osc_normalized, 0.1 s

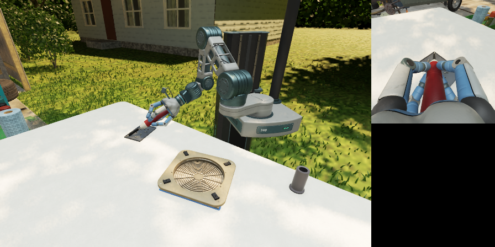R -31 -511 72, 19 -86 -48, -75 19 -63, 26, tips 0 -20 156, 24 0 157, 0 25 156, -22 0 157. Base. Camera 879 -497 523, -87 15 -47, 17 98 0

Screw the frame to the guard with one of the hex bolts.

[0.002, -0.011, -0.001, 0.000, 0.000, 0.000, 0.85, 0.000, 0.000, 0.000, 0.000, 0.000, 0.000, 0.000, 0.000, 0.000, 0.000, 0.000, 0.000, 0.000, 0.000, 0.000]
